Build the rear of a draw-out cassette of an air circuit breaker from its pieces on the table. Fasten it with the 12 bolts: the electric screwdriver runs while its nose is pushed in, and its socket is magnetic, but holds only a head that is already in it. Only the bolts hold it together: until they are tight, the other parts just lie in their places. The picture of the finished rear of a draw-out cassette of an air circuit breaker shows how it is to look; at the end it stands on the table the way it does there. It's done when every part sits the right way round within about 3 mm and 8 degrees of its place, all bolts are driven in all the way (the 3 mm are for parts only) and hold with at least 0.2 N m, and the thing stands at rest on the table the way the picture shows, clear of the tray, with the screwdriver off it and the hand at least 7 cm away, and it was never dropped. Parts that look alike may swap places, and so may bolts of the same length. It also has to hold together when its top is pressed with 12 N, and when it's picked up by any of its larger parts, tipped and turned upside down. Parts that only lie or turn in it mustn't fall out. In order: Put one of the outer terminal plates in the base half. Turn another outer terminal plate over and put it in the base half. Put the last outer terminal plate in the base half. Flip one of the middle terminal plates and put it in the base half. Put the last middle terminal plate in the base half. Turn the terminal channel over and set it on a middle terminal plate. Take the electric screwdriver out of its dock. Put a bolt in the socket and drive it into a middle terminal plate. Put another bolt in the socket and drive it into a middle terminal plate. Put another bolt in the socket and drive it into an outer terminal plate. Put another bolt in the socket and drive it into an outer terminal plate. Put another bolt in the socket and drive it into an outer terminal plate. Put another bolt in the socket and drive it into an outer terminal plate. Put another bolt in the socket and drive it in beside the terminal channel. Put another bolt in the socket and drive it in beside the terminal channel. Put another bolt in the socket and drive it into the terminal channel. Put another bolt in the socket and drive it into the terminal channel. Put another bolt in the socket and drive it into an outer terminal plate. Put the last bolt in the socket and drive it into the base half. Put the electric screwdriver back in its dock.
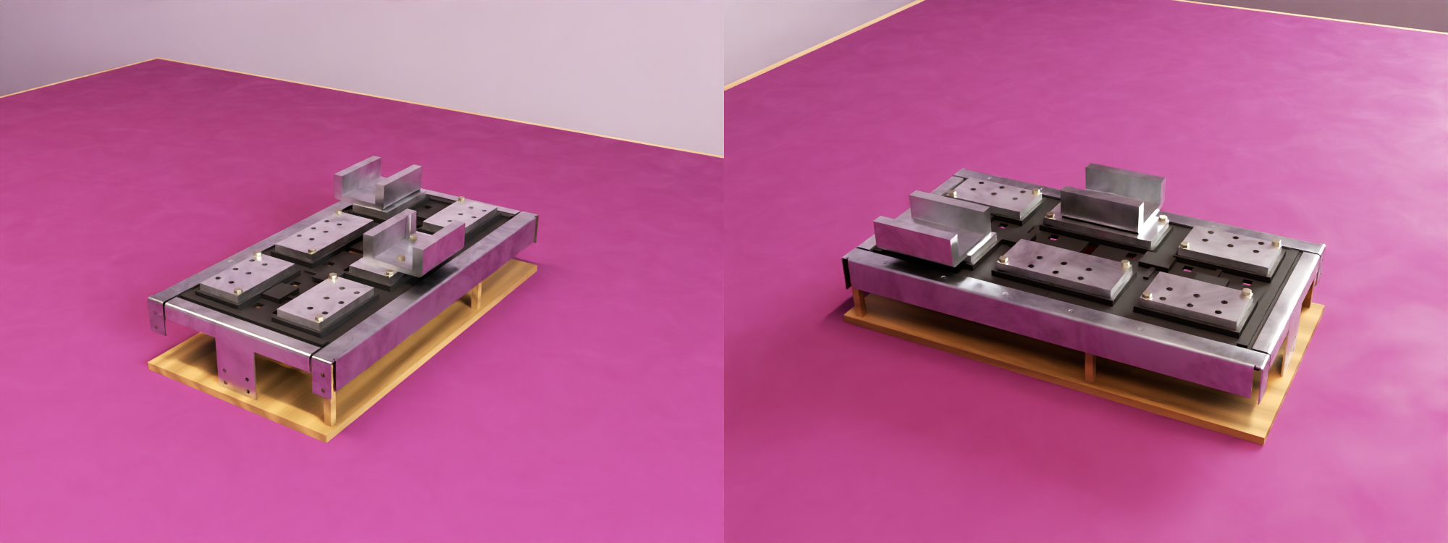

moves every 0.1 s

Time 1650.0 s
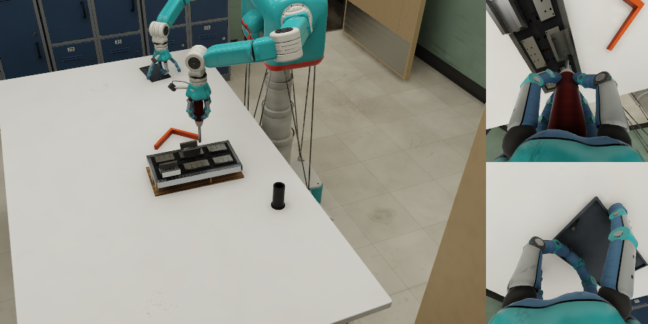C538 R409804813502600495451505587000t500495610i577500621m500506610r424500622e441725875 L463754649499600500428499569026t500521622i520500622m500481622r481500622e534684641

Li462494470r538494470
Li462494470r538494470
Li462494470r538494470
Li462494470r538494470
Li462494470r538494470
Li462494470r538494470
Li462494470r538494470
Li462494470r538494470
Lt500474485i462494470r538494470
Li462494470r538494470
Li462494469r538494469
Rt500515487 Li462494469r538494469
Li462494470m500540467r538494470
Lt500474484i462494470r538494469
Li462494469r538494469
Li462494469m500539467r538494469
Li462494469r538494469
Li462494469r538494469
Li462494469r538494469
Rm500475469 Li462494469r538494469
Li462494469r538494469
Li462494469r538494469
Li462494469r538494469
Li462494469r538494469
Li462494469r538494469
Li462494469r538494469
Li462494470r538494470
Li462494470r538494470
Li462494469r538494469
Li462494469r538494469
Li462494470r538494470
Li462494470r538494470
Li462494470r538494470
Li462494470r538494469
Li462494470r538494469
Li462494470r538494470
Li462494470r538494470
Rm500475468 Li462494470r538494470
Rt500514487 Li462494470r538494469
Li462494470r538494469
Li462494470r538494470
Li462494470r538494470
Li462494470r538494470
Li462494470r538494469
Li462494470r538494469
Li462494470r538494470
Li462494470r538494470
Li462494470r538494470
Li462494470r538494470
Rt500514488 Li462494470r538494470
Li462494470r538494470
Li462494470r538494470
Li462494470r538494470
Li462494470r538494470
Li462494470r538494470
Li462494470r538494470
Li462494470r538494470
Li462494470r538494470
Li462494470r538494470
Li462494470r538494470
Rm500475467 Li462494470r538494470
Li462494469r538494469
Li462494469r538494469
Li462494470r538494470
Li462494470r538494470
Li462494470r538494470
Lt500473483i462494469r538494469
Li462494469r538494469
Li462494470r538494470
Li462494470m500539468r538494470
Li462494470r538494470
Li462494470r538494470
Li462494469r538494469
R500498502501500500500 Li462494469r538494469
R499497504502500501500 Li462494469r538494469
R498497505503501501500 Li462494470r538494470
